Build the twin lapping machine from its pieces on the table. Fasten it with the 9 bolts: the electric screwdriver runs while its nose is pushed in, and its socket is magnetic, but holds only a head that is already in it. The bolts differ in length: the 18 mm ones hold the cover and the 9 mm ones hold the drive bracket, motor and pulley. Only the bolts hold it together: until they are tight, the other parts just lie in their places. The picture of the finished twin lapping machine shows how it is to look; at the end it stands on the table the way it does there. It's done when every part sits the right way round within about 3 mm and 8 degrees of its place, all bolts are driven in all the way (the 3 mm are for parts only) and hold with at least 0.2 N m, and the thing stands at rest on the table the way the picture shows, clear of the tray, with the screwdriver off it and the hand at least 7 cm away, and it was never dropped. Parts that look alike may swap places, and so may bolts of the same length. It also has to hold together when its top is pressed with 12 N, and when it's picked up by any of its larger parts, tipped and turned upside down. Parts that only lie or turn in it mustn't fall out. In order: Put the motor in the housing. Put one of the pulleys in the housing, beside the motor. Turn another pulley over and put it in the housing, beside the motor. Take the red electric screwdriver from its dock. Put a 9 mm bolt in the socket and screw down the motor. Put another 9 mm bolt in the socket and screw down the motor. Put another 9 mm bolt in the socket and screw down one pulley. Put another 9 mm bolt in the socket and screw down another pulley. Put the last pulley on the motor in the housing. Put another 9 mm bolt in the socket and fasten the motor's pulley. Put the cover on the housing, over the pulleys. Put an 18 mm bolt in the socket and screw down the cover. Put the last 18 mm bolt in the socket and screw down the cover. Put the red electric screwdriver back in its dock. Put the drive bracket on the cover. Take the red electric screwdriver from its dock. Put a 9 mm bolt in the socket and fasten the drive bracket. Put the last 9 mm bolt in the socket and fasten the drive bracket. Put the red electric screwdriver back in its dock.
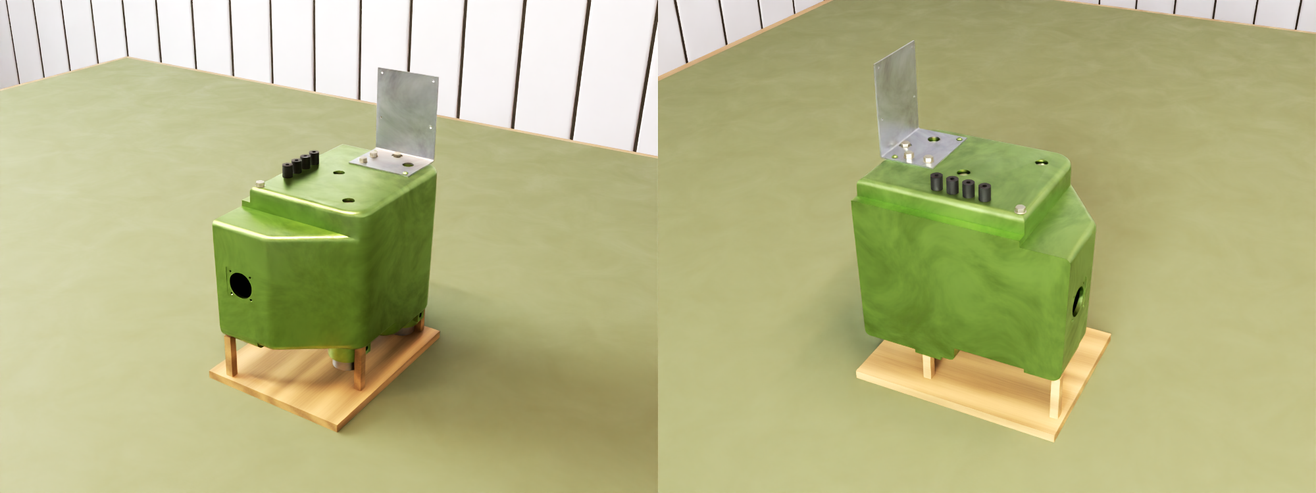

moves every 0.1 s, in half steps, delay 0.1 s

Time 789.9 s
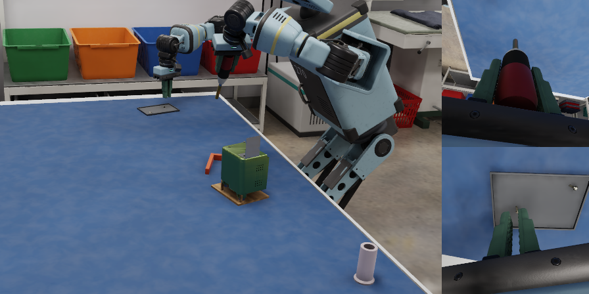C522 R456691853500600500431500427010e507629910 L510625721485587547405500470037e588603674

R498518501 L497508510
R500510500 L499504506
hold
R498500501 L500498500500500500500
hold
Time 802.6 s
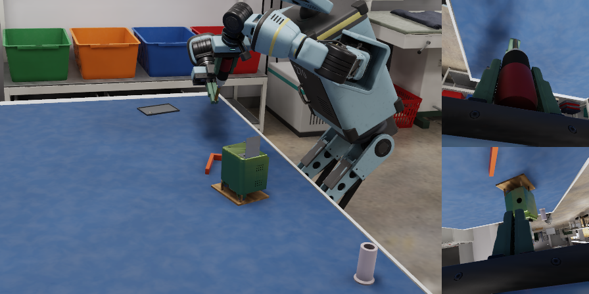C522 R504658738522565427596500529002e501639853 L509627722485587546405500470037e587604674

R503486493
hold
hold
R503494498
R503502500
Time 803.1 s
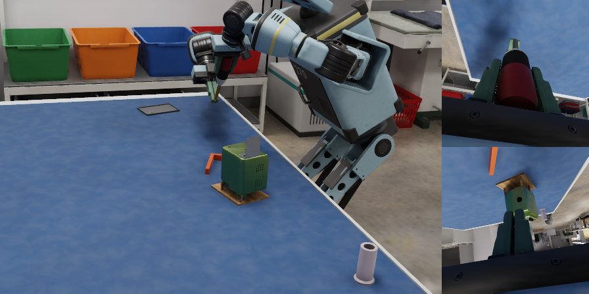C522 R504657738522565427596500529002e501638853 L509626722485587546405499469037e587604674

R502504503
hold
R502498499
hold
R502498499
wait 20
R502500499500500500515
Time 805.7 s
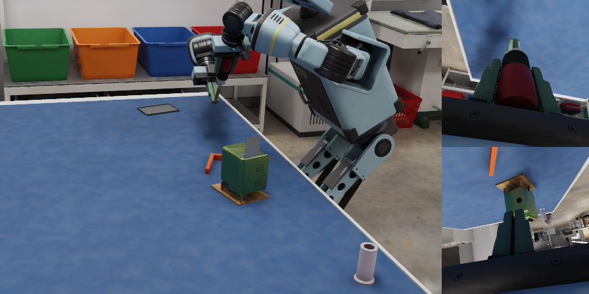C522 R504658738522564427596500529002e501639853 L509627722485587546405500470037e587604674

R502500499500500500512
hold
hold
R498498501 L500494497
R496496505 L503490493
